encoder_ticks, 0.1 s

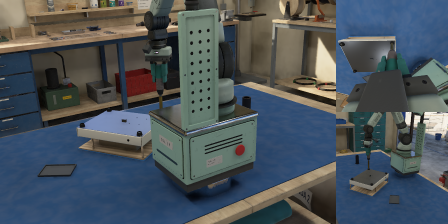R joints 17 19 14 125 -7 37 47, 374 -65 252, 0 0 -100, -71 -70 0, 30. Camera -847 588 608, 82 -46 -34, -50 -86 -5
2244,2269,2204,3467,1963,2466,2582,30

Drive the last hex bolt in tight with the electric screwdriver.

2241,2276,2200,3469,1957,2458,2588,0
